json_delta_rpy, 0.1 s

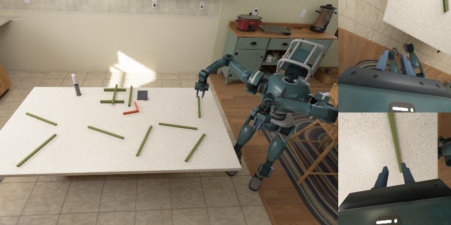R 218 -561 148, 1 0 -100, -57 82 0, 36. L 429 -30 282, 0 0 -100, -58 -82 0, 34. Base. Camera 1533 103 1150, -62 -46 -64, -63 78 5

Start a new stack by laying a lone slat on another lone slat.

{"right": {"position": {"x": -1.4, "y": -0.1, "z": -3.0}, "grip": 0.35}}
